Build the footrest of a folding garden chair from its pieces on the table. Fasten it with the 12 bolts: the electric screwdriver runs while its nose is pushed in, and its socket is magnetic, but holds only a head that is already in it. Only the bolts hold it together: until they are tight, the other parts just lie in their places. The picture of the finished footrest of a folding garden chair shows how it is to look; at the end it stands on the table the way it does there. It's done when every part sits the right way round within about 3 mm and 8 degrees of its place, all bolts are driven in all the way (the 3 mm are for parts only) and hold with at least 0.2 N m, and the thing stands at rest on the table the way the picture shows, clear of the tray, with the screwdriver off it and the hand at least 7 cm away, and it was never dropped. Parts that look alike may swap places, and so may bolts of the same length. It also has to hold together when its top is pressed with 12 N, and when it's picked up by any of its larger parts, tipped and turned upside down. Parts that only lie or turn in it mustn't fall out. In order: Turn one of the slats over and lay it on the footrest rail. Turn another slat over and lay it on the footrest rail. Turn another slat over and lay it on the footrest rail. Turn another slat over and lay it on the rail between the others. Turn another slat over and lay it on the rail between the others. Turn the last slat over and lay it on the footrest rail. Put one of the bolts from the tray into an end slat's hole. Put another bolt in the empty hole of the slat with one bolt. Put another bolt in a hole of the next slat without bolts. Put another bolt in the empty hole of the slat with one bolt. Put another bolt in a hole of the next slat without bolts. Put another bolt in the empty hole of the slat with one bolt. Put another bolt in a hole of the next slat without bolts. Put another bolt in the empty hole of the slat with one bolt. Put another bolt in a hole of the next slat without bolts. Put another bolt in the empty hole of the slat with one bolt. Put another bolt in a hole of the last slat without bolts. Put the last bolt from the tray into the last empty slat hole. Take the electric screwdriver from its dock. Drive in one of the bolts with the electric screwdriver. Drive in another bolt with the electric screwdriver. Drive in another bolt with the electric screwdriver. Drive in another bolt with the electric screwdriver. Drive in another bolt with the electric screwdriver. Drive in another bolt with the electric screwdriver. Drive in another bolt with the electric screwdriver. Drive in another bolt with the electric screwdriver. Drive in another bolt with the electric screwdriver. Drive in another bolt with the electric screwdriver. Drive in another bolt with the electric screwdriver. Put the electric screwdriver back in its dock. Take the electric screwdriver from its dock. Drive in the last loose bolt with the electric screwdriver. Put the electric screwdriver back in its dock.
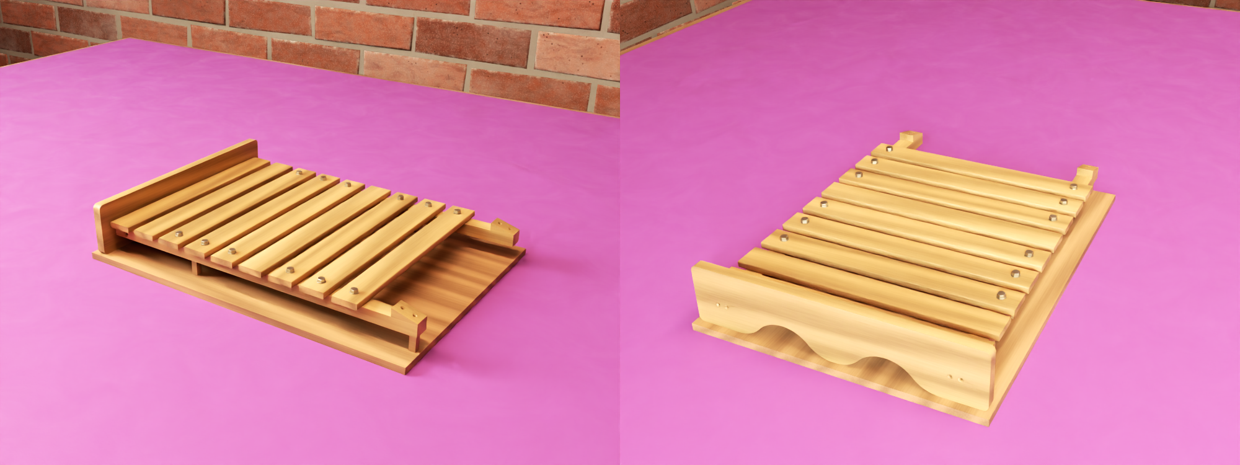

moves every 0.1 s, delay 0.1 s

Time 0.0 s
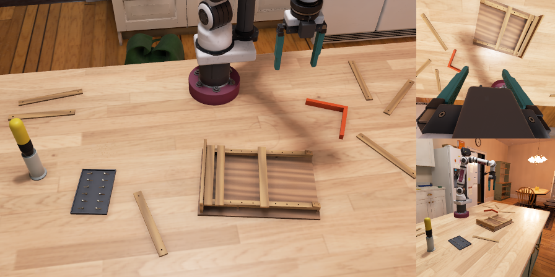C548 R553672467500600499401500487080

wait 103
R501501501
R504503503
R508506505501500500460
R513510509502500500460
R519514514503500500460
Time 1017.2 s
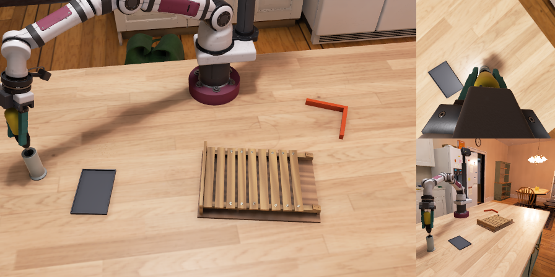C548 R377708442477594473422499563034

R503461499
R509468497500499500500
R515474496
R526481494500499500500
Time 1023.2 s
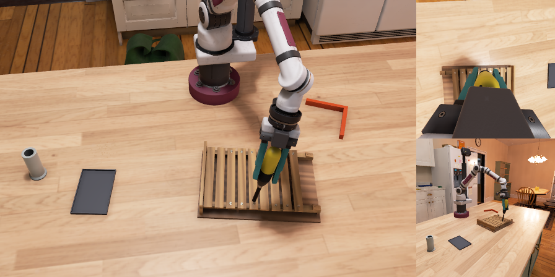C548 R532709407479592467403483516034

R500503500
R499503501
R499503500
R499504500
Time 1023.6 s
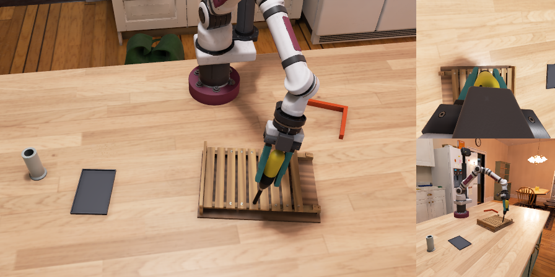C548 R533710407477591467403481515034

R499504500
hold
R499503500500500499500
R496501501500501497500
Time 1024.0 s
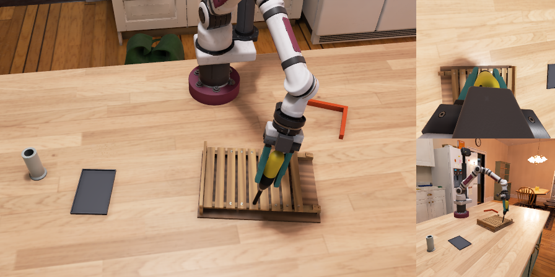C548 R533711407477591467403481515034

R493500502499500494500
R490500502499500491500
R489500502499500491500
R490501502499500492500
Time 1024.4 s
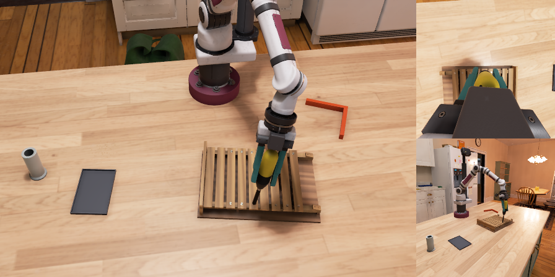C548 R530711407485593465402490515034

R492502501499501494500
R496503501
R499503500
R500503500
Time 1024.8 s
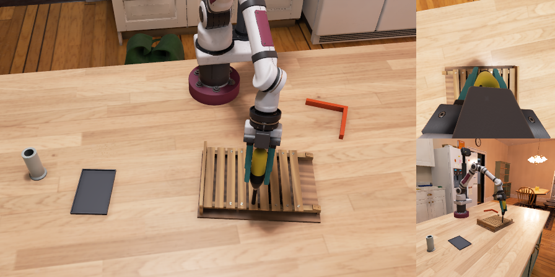C548 R527711408494593464401499516034

R500504500
hold
hold
hold
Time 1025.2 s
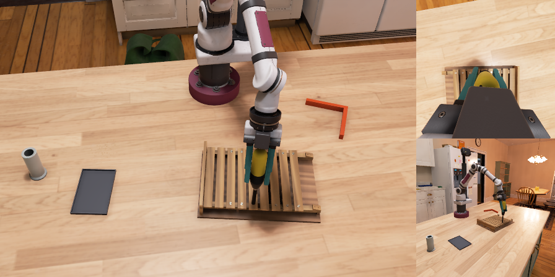C548 R527711408494593464401499516034

hold
hold
R500503500
R500504500
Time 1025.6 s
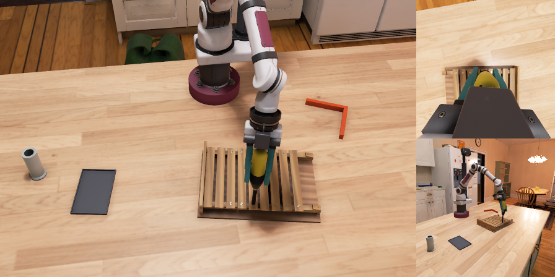C548 R527711408494593464401499516034

R500505500
R500505500
R500505500
R500506500
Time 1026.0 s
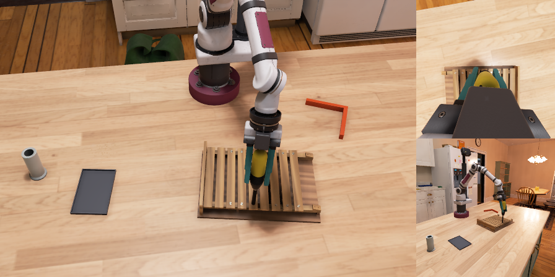C548 R527712408493593464401499516034

hold
hold
hold
hold
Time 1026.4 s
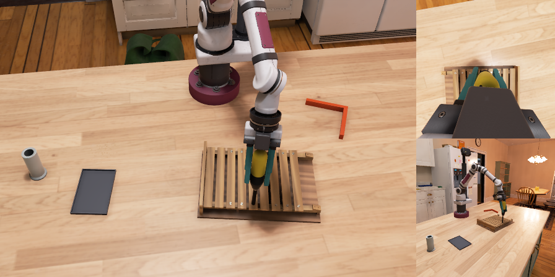C548 R527712408493593464401499516034

hold
hold
hold
hold
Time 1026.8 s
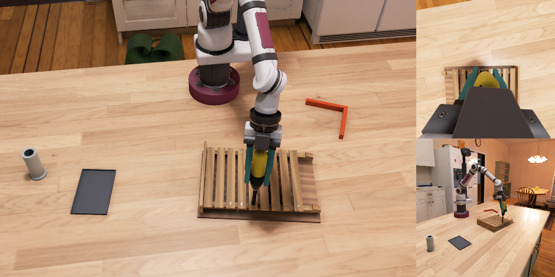C548 R527712408493593464401499516034

hold
R500506500
hold
hold
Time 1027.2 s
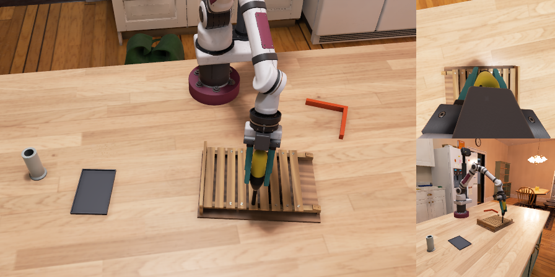C548 R527712408493593464401499516034

hold
hold
hold
hold
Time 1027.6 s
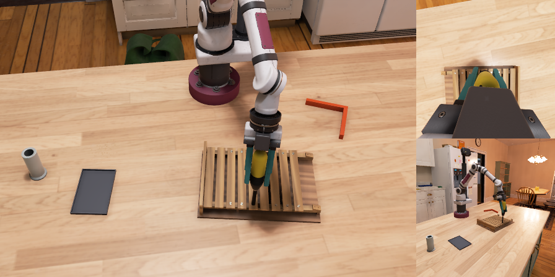C548 R527712408493593464401499516034

hold
hold
hold
hold
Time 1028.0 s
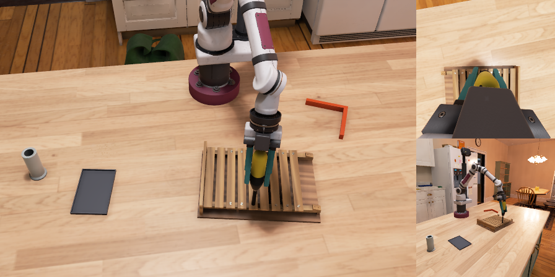C548 R527712408493593464401499516034

hold
hold
hold
R500504500500500500500
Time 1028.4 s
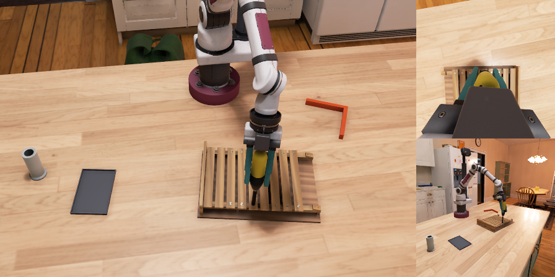C548 R527713408493593464401499515034

hold
hold
hold
hold
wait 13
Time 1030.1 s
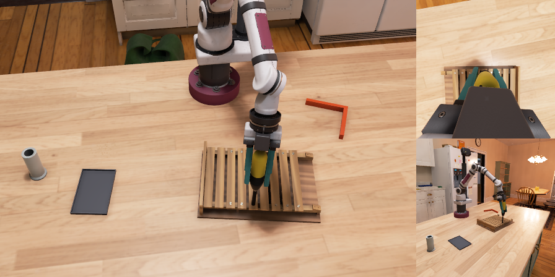C548 R527713408494593464401499515034

hold
hold
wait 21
R500501500
R499499500500500499500
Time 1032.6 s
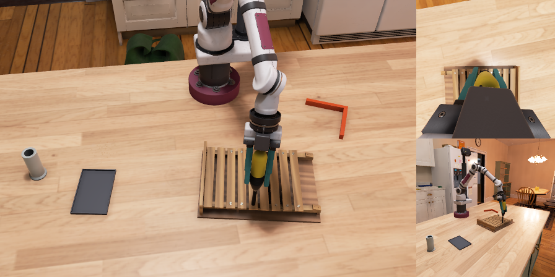C548 R527713408494593464401499515034

R497499500499500497500
R495500501499500495500
R493500501499500493500
R490501501499500491500
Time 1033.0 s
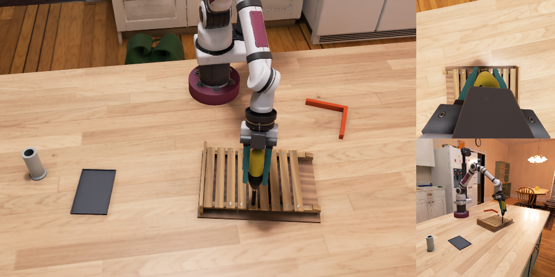C548 R526712408498593463401504515034

R489501501499500490500
R488502502499501490500
R488502502498501490500
R488502502499501491500
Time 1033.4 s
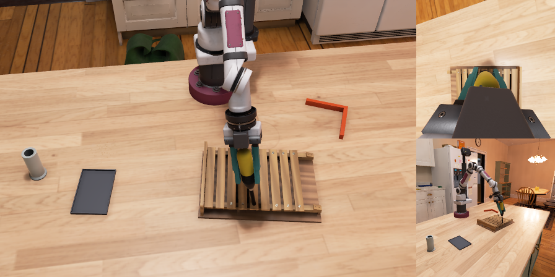C548 R522712408514591461403521514034

R488502502499500492500
R489502502499500492500
R492502502500500494500
R495500501500500496500
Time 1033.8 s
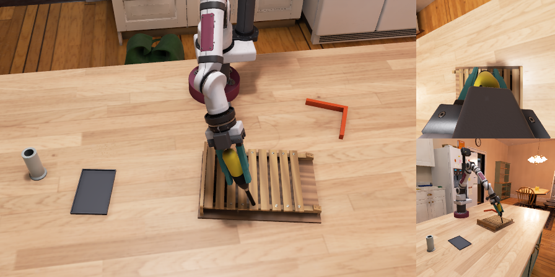C548 R517713409528586458408537514034

R498498501
R501496500
R503494500500500502500
R503492500500500504500
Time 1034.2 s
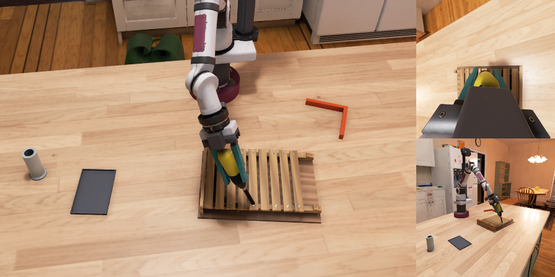C548 R516713409531585458409540514034

R502491500
R501488500501502501500
R500483503502504502500
R500480506502506504500
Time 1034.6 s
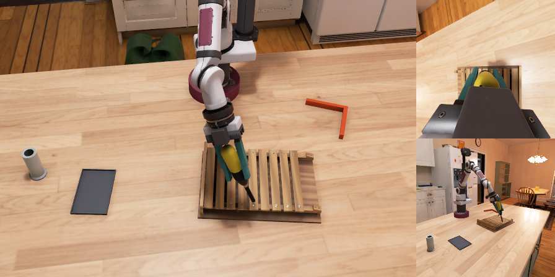C548 R517709409527586458408536516034

R502481511502509504500
R504486518503511505500
R506492525504513506500
R507498529505514507500
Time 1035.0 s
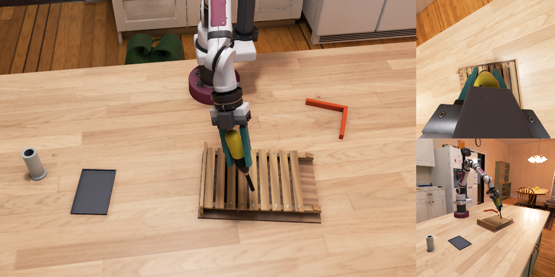C548 R518702414516589458409530528034

R508501532505515507500
R508503533505515508500
R508502534505515508500
R508501534505515507500
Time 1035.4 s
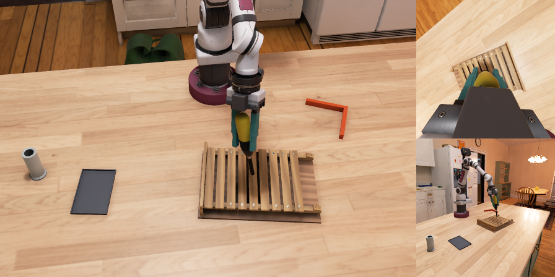C548 R521702428497592462415517549034

R508503533505515507500
R508502531505514506500
R507501528504512506500
R506501525503509505500
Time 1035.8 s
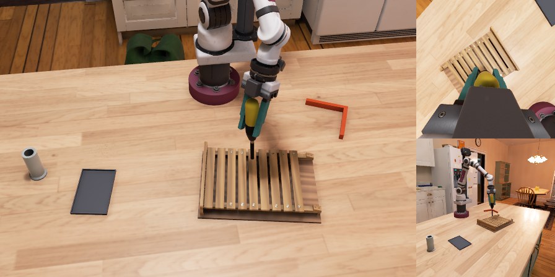C548 R524702442479593470427505568034

R506502522503506503500
R505502518502504501500
R504501513
R503500508
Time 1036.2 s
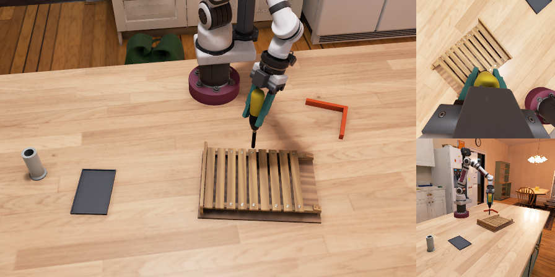C548 R527703451472593475434500575034

hold
hold
hold
hold
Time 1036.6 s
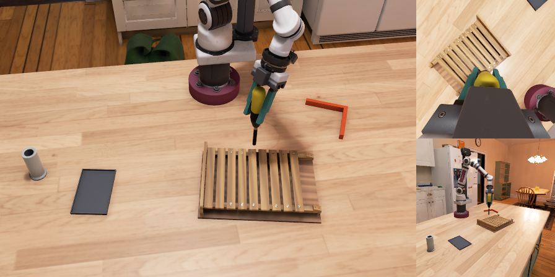C548 R528703453472593476434500575034

R500499501
hold
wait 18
R500501500
R500505500
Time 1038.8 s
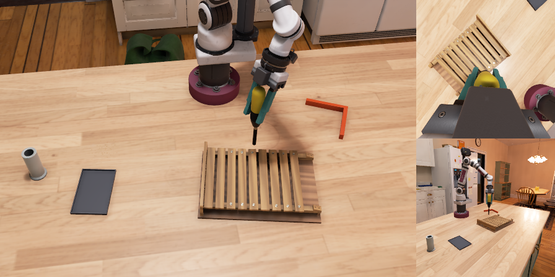C548 R528703453472593476434499575034

R500509500
R500512499
R500511500
R500509500
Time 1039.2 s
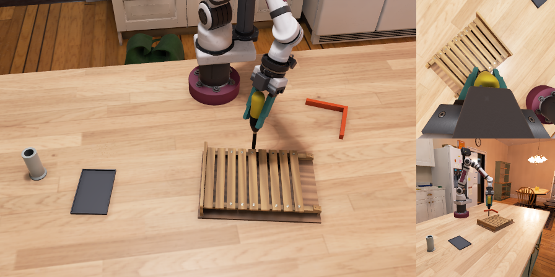C548 R527708453472593476434499575034

R501506500
R500504500
R500504500
R500504500
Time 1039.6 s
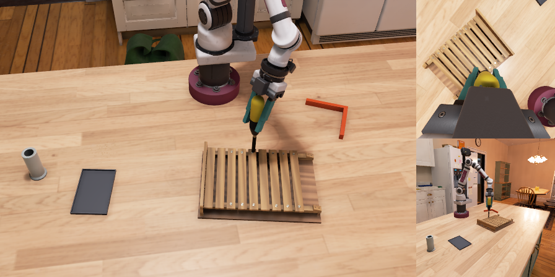C548 R528711453472593476434499575034

R500504500
R500504500
hold
hold
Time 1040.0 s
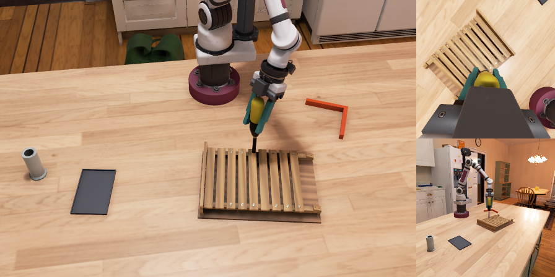C548 R528711452472593475434500575034

R500503502
hold
R499504502
hold
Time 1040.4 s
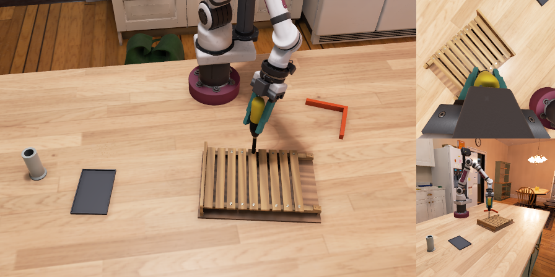C548 R528712452472593475434500575034

R500504502
hold
R500505501
hold
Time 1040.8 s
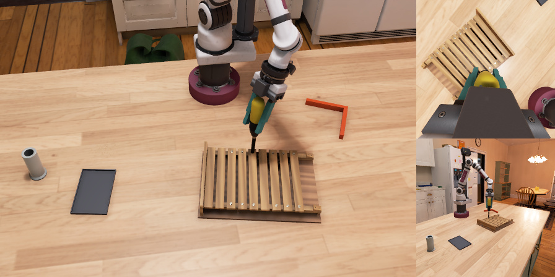C548 R528712453471593476434499575034

hold
hold
hold
R501503500
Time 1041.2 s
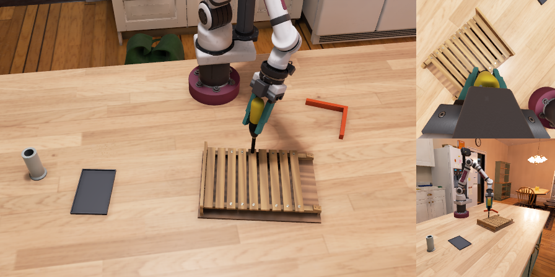C548 R527712453472593476434499575034

R501504500
R500504500
R500505500
hold
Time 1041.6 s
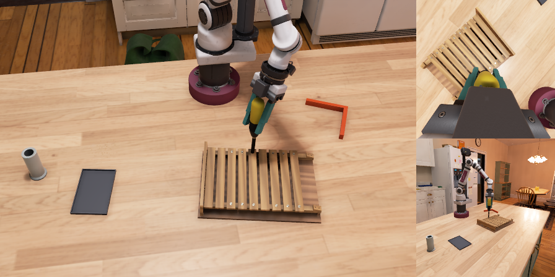C548 R528712453471593476434499575034

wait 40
R500503500
R500501500500500500500
R501499499501500501500
R502499497502500502500
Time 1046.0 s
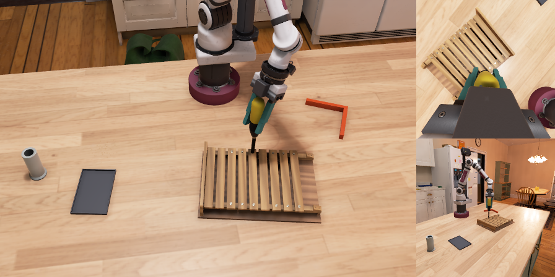C548 R528712453471593476434498575034

R504500495504500503500
R506501493506500506500
R507501492507500507500
R507502491507500507500
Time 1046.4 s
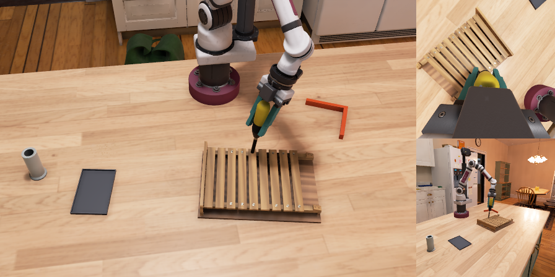C548 R530711450464592485435487575034

R508502491507500507500
R508502491507499507500
R508503491507499506500
R508503491507499506500
